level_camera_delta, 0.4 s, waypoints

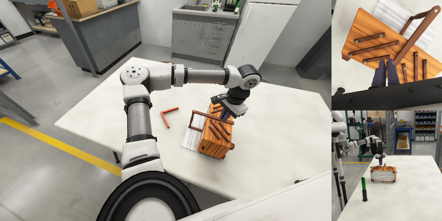R 269 466 355, 1 100 0, -39 0 92, 6. Base. Head -16 49. Camera 668, 0 76 65, 100 0 0

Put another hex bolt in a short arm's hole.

R500503500500500500497 B500500500 E500500
